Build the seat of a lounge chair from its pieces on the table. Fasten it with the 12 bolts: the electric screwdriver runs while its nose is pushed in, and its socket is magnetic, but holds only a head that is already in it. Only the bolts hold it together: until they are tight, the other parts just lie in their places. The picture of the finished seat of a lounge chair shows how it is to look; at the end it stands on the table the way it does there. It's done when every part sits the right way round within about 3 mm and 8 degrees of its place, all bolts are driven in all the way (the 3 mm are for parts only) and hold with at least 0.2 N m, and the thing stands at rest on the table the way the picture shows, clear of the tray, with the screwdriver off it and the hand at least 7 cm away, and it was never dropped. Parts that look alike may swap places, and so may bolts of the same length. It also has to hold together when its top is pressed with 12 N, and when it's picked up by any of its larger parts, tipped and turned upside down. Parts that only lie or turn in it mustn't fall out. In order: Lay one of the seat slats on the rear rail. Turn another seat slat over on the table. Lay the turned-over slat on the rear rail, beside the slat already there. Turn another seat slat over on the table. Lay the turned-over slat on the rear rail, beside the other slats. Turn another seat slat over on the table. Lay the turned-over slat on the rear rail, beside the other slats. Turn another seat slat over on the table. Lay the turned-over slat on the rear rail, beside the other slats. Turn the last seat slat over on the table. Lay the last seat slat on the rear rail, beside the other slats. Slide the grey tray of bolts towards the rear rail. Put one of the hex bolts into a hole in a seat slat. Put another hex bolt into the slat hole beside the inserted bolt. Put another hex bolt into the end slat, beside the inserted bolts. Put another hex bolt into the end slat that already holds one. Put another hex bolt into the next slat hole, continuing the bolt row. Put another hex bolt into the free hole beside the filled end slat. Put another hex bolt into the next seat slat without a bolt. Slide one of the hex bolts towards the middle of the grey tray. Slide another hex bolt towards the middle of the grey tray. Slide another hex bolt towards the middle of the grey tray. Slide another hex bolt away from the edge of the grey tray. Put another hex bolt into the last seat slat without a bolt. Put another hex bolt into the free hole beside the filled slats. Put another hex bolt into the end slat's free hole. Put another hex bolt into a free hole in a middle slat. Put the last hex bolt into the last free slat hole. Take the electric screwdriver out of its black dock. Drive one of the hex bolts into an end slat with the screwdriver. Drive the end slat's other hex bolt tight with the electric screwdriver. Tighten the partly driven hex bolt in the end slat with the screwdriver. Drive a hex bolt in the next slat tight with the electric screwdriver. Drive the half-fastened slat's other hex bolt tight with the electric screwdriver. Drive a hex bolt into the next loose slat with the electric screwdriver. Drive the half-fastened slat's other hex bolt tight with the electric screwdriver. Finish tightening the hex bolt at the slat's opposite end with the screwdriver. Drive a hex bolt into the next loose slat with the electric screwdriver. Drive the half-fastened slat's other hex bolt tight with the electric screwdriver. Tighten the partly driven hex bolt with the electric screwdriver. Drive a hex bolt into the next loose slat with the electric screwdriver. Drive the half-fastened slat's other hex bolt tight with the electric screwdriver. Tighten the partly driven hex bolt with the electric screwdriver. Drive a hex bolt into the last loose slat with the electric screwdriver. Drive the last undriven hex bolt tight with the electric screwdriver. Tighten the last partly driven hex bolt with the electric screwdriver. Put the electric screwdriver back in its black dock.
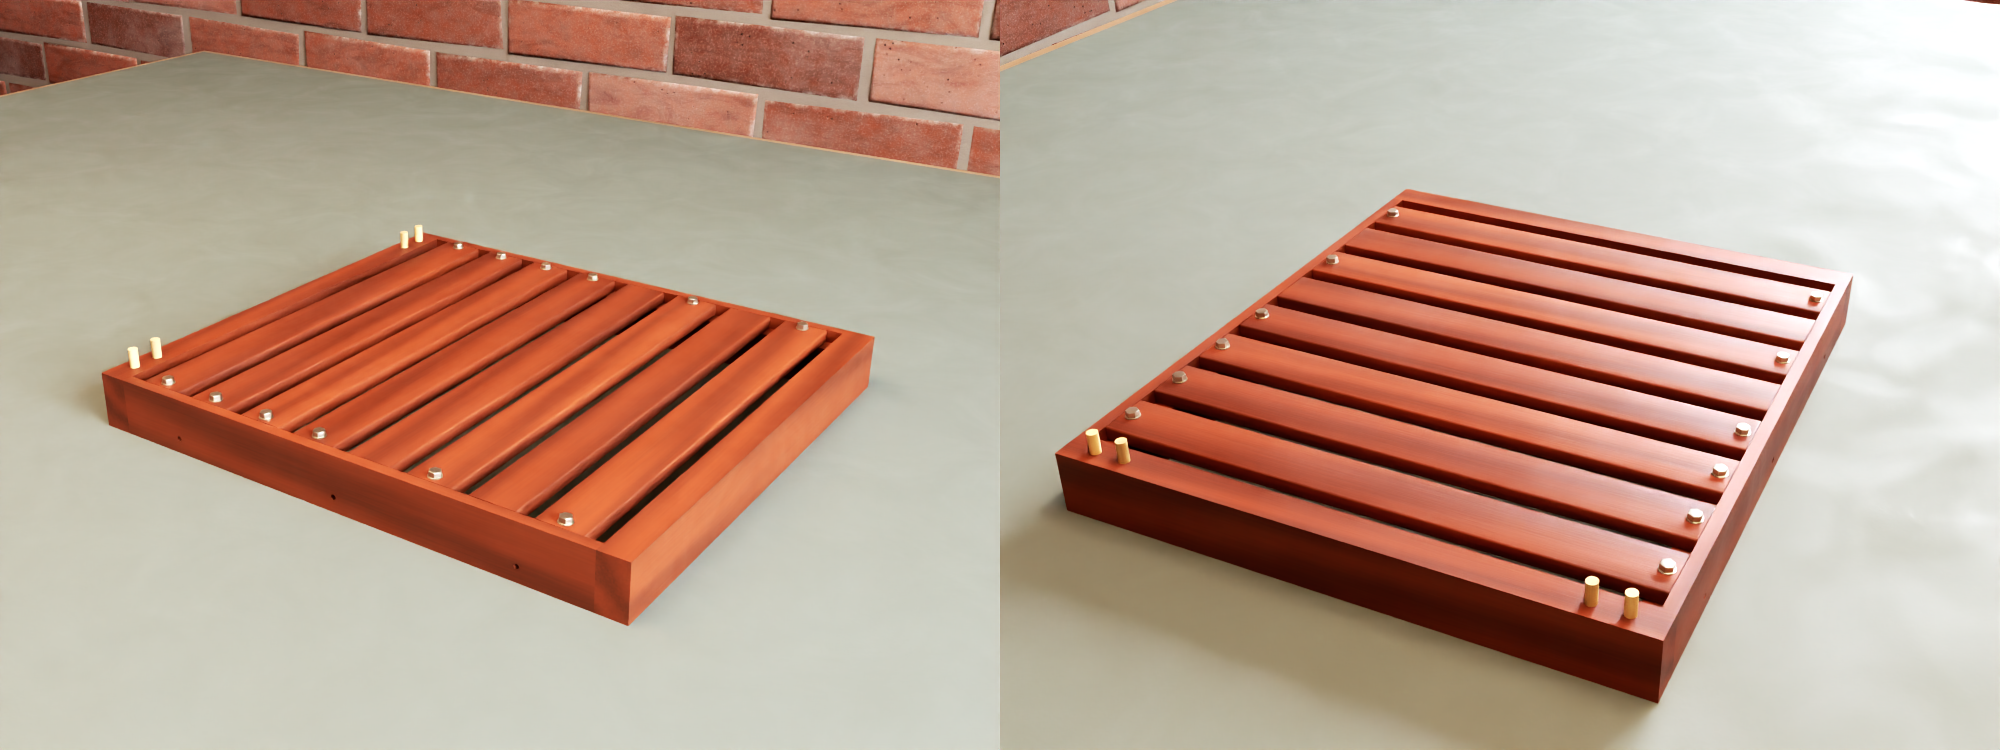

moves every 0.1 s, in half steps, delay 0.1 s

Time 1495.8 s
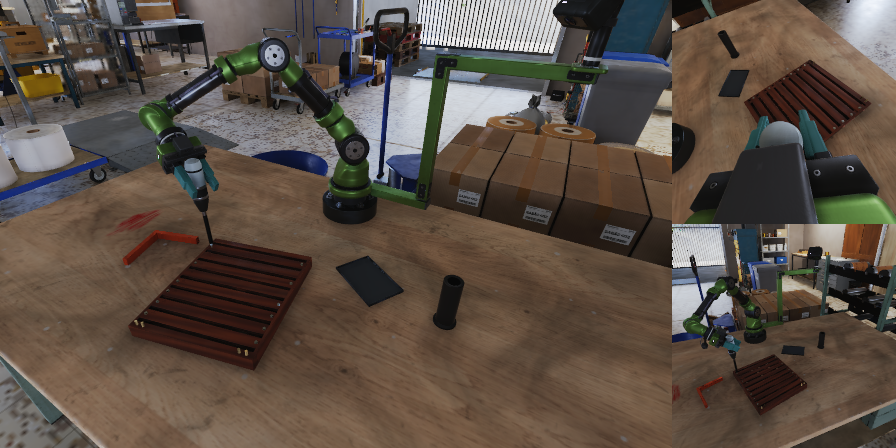C533 R428596430558556441428500430041e462533486

R500500500
hold
hold
R498500499
hold
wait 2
